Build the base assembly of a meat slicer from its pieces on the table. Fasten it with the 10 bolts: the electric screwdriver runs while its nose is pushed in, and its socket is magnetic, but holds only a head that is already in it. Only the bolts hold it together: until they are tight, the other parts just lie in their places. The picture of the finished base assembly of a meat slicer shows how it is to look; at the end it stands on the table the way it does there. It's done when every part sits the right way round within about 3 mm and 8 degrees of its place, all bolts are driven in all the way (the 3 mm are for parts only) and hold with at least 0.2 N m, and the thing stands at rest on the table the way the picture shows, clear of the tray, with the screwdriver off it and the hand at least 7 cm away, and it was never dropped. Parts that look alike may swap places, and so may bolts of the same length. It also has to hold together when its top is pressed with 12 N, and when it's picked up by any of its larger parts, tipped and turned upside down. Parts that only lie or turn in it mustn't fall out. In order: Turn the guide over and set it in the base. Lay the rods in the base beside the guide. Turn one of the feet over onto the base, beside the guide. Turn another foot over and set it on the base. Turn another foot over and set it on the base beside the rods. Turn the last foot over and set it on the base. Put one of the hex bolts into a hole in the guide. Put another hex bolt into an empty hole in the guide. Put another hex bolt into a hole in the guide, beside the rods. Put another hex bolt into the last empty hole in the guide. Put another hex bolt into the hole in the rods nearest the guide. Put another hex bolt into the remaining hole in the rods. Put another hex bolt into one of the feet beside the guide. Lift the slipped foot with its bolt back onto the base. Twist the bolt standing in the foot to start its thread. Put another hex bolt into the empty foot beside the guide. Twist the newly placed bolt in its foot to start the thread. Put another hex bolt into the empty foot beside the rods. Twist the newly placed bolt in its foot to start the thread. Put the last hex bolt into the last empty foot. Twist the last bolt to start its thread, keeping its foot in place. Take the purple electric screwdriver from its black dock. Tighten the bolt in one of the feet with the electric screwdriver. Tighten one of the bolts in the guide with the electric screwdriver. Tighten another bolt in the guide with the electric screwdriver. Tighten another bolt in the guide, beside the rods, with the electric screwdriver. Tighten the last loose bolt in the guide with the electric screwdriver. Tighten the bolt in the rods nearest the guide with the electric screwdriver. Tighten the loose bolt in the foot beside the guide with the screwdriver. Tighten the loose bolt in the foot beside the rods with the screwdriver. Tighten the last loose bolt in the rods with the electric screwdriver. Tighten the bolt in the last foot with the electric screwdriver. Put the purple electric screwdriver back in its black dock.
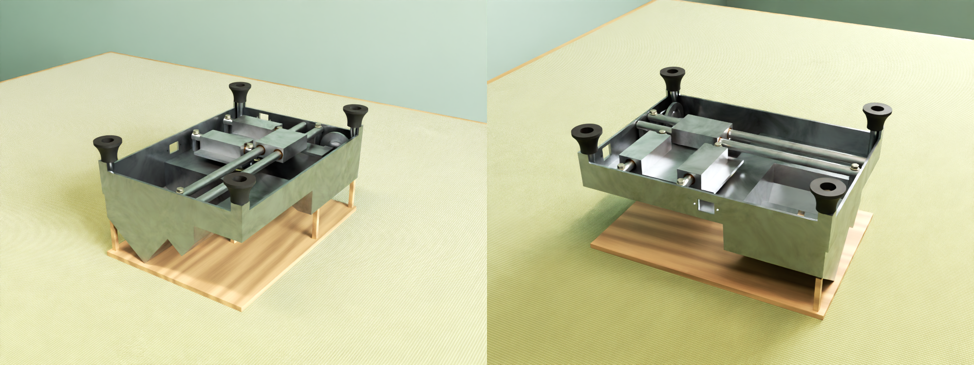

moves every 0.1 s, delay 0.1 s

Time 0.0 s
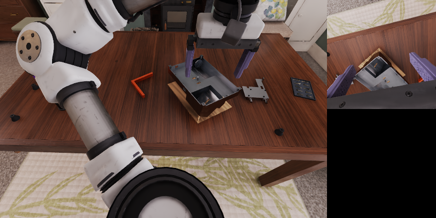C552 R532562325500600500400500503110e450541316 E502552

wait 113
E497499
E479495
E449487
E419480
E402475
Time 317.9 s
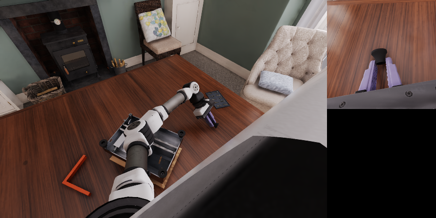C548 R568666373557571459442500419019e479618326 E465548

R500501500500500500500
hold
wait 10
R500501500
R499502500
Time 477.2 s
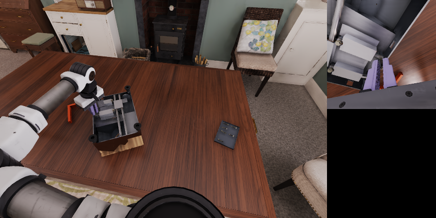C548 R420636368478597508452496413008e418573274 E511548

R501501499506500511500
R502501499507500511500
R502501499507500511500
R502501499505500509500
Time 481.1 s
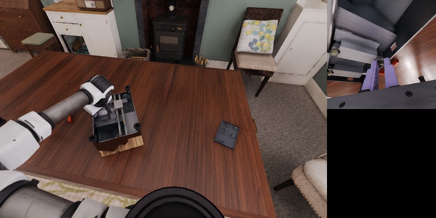C548 R421637367456587520453496412012e417570271 E511548

hold
hold
hold
hold
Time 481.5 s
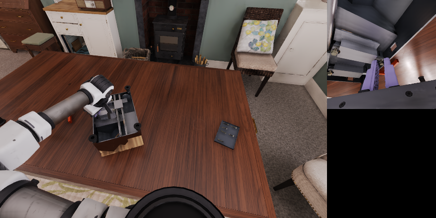C548 R421637367456587520453496412012e417570271 E511548

hold
hold
hold
hold
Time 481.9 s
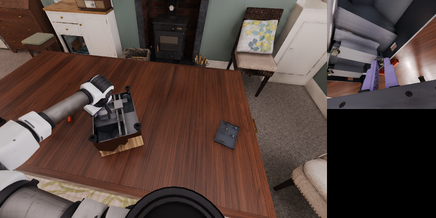C548 R421637367456587520453496412012e417570271 E511548

hold
hold
hold
hold
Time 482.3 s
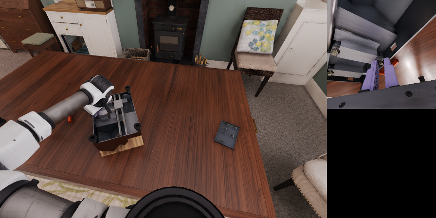C548 R421637367456587520453496412012e417570271 E511548

hold
hold
hold
hold
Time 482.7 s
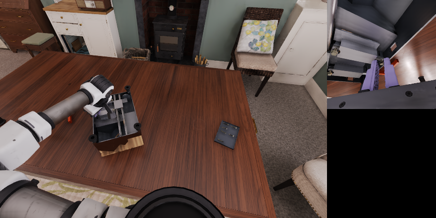C548 R421637367456587520453496412012e417570271 E511548

hold
hold
hold
hold
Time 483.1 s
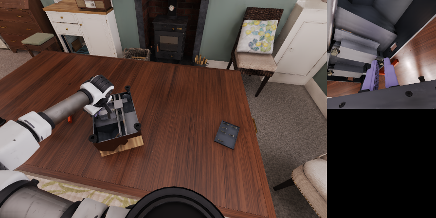C548 R421637367456587520453496412012e417570271 E511548

hold
hold
hold
hold
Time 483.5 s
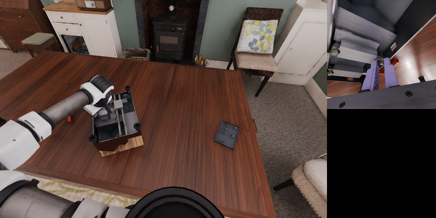C548 R421637367456587520453496412012e417570271 E511548

hold
hold
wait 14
R501499500
R501497499
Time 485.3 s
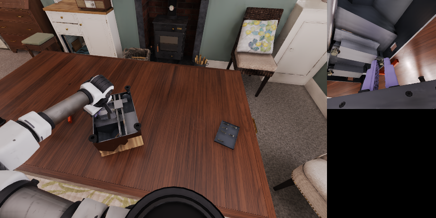C548 R422637367456587520453496412012e417570271 E511548

R503493499
R506488499500501499500
R515486499499501497500
R527490499497500495500
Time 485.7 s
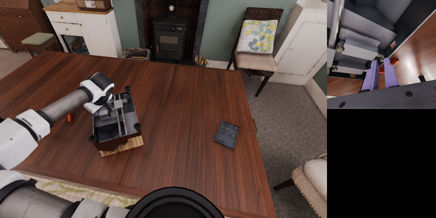C548 R425633367458588520452497412012e418568271 E511548

R540496499495501492500e504502515
R550500500494501489500
R555501500494501488500
R555502500493501488500
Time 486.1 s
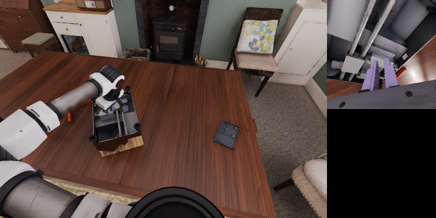C548 R445632367471595513450497413012e420569279 E511548

R555503501493501488500
R556504501493501488500e511513527
R557503500493501488500
R557502501493501488500
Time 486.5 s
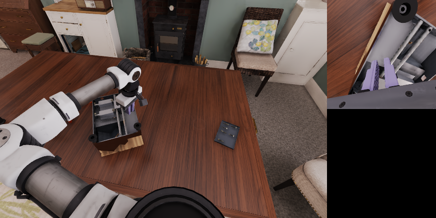C548 R469632367488599504448497414012e424573290 E511548

R556501501493501488500
R556502501493502488500
R555503500494501488500
R553506500494501488500
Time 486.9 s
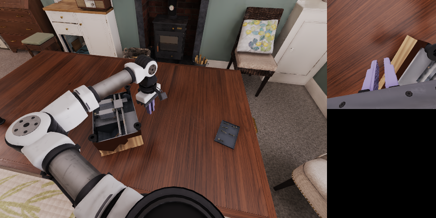C548 R496633367507599493446498416012e431577301 E511548

R552510500493501488500
R552514500493501489500
R553517500493501489500e522526521
R553518500494501489500
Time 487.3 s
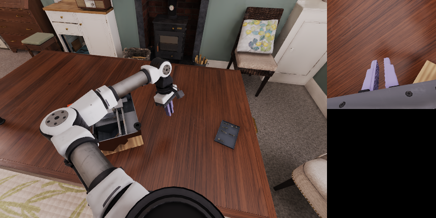C548 R518640367523596482445498417012e440587311 E511548

R552517499494501489500
R552518499494501489500
R552518498493501489500
R553517498493501489500
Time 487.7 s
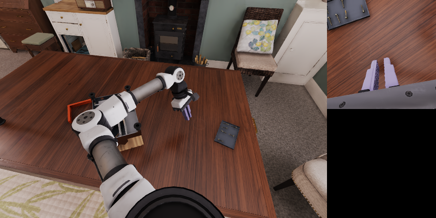C548 R538647367536590473443498418012e451597319 E511548

R553516499494500489500
R552516500494500489500
R550516500493500489500
R547515500494501490500
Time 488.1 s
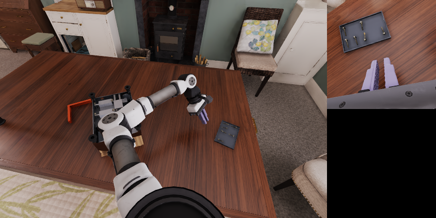C548 R562654367551578463442499418012e465607325 E511548

R539513499495500492500
R527509499497500494500
R515505500498500496500
R506502501
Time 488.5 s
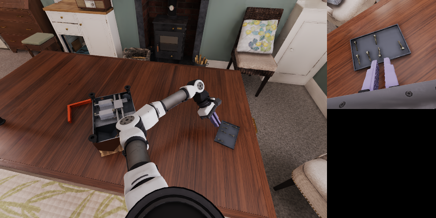C548 R572658367556572460442500419012e474612327 E511548

hold
hold
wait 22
R502501498
R505504496
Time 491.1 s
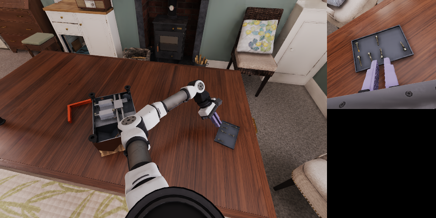C548 R573658367556572460442500419012e475612327 E511548

R508508494
R510510492
R510510492
R508508494
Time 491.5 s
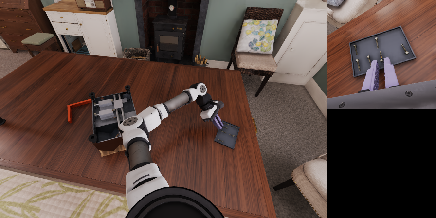C548 R577662363556572460442500419012e476614326 E511548

R506507496
R504506498
R502504499
R501503499
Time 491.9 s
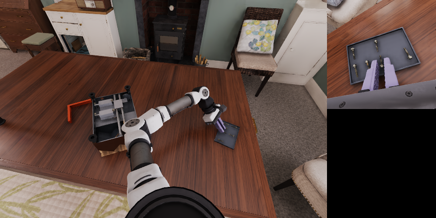C548 R578664362556572460442500419012e477616326 E511548

R501502499
R501501499
R501500499500500500488
hold
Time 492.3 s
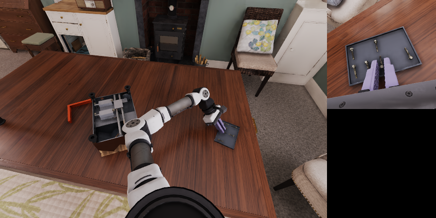C548 R579665362556572460442500419012e477616326 E511548

hold
hold
hold
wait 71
R499498500
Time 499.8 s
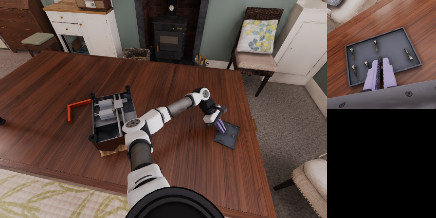C548 R579665362556572460442500419008e477616326 E511548

R498494501
R494488503501500501500
R488483504502500503500
R477479507503501505500
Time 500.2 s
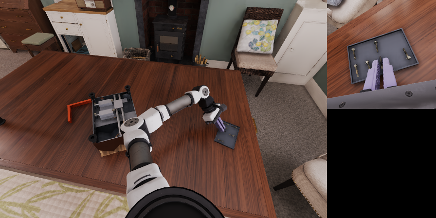C548 R575659363554575461442500419008e475613327 E511548

R467476510504501506500
R461474512504501507500
R458474512505502508500
R457474512505502508500
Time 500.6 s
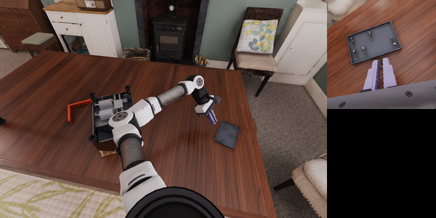C548 R558648368545583466440499420008e466603327 E511548

R456475512505502508500
R456475513505502508500
R456476513505501508500
R455476512505501508500
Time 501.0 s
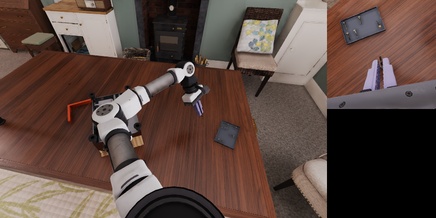C548 R542639373536589471439499421008e457592325 E511548

R455476512505501508500
R456475513506501508500
R456475514506502508500
R456477515505502508500
